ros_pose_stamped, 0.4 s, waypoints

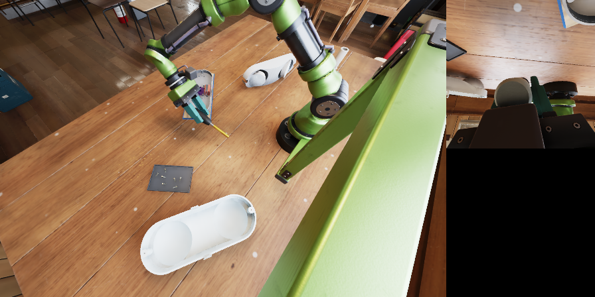R 309 227 111, -64 -3 -77, 24 -96 -17, 34. Camera 21 451 527, 30 -36 -88, -77 -64 0
pose: {position: {x: 0.3090, y: 0.2273, z: 0.1114}, orientation: {x: -0.928, y: -0.145, z: 0.340, w: 0.037}}
gripper: {position: 0.0341}

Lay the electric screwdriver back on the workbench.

pose: {position: {x: 0.2610, y: 0.2812, z: 0.0738}, orientation: {x: -0.878, y: -0.035, z: 0.477, w: 0.012}}
gripper: {position: 0.0003}
